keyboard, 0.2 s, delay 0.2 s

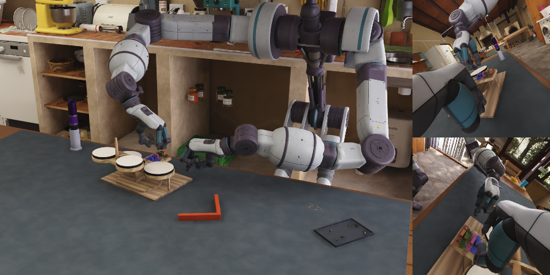R -188 677 1606, 0 100 0, 85 0 -52, 12, tips 24 35 133, 26 82 135, 8 55 93. L -58 736 1564, -44 88 17, 88 46 -12, 0, tips 29 -54 101, 26 -60 154, 8 -54 93. Base. Camera 1547, 0 37 93, 100 0 0

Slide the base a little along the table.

L> a2 f10
